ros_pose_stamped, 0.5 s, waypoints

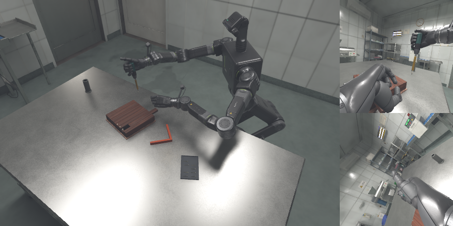R 756 46 312, 37 93 6, 92 -36 -14, 0, tips 65 95 80, 22 48 74, 5 46 73, -12 44 73, -30 50 75. L 604 99 112, 49 -69 -53, -85 -25 -46, 0, tips 18 -35 107, 18 -58 108, 7 -43 74, -10 -40 66, -21 -39 59. Base. Camera 641 1258 1059, -9 -73 -68, -99 11 1
right_pose: {position: {x: 0.7561, y: 0.0457, z: 0.3121}, orientation: {x: -0.594, y: -0.342, z: -0.573, w: 0.449}}
right_gripper: {position: 0.0000}
right_thumb: {thumb_x: 0.0652, thumb_y: 0.0950, thumb_z: 0.0799}
right_index: {index_x: 0.0223, index_y: 0.0482, index_z: 0.0736}
right_middle: {middle_x: 0.0049, middle_y: 0.0462, middle_z: 0.0733}
right_ring: {ring_x: -0.0120, ring_y: 0.0442, ring_z: 0.0728}
right_little: {little_x: -0.0297, little_y: 0.0497, little_z: 0.0746}
left_pose: {position: {x: 0.6045, y: 0.0990, z: 0.1121}, orientation: {x: 0.631, y: -0.605, z: 0.476, w: 0.090}}
left_gripper: {position: 0.0003}
left_thumb: {thumb_x: 0.0178, thumb_y: -0.0353, thumb_z: 0.1067}
left_index: {index_x: 0.0184, index_y: -0.0580, index_z: 0.1079}
left_middle: {middle_x: 0.0067, middle_y: -0.0432, middle_z: 0.0740}
left_ring: {ring_x: -0.0100, ring_y: -0.0399, ring_z: 0.0657}
left_little: {little_x: -0.0209, little_y: -0.0386, little_z: 0.0594}
base: {forward: 0.0000, left: 0.0000, turn_left: 0.000}

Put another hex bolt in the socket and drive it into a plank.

right_pose: {position: {x: 0.7516, y: 0.1025, z: 0.2838}, orientation: {x: -0.584, y: -0.397, z: -0.579, w: 0.408}}
right_thumb: {thumb_x: 0.0643, thumb_y: 0.0955, thumb_z: 0.0800}
right_index: {index_x: 0.0225, index_y: 0.0487, index_z: 0.0717}
right_middle: {middle_x: 0.0050, middle_y: 0.0465, middle_z: 0.0709}
right_ring: {ring_x: -0.0121, ring_y: 0.0444, ring_z: 0.0703}
right_little: {little_x: -0.0297, little_y: 0.0495, little_z: 0.0741}
left_pose: {position: {x: 0.5813, y: 0.1845, z: 0.1048}, orientation: {x: 0.529, y: -0.743, z: 0.402, w: 0.078}}
left_gripper: {position: 0.0008}
left_thumb: {thumb_x: 0.0179, thumb_y: -0.0359, thumb_z: 0.1064}
left_index: {index_x: 0.0183, index_y: -0.0577, index_z: 0.1080}
left_middle: {middle_x: 0.0066, middle_y: -0.0433, middle_z: 0.0742}
left_ring: {ring_x: -0.0100, ring_y: -0.0400, ring_z: 0.0652}
left_little: {little_x: -0.0215, little_y: -0.0394, little_z: 0.0597}
base: {forward: 0.0000, left: -0.0001, turn_left: 0.000}
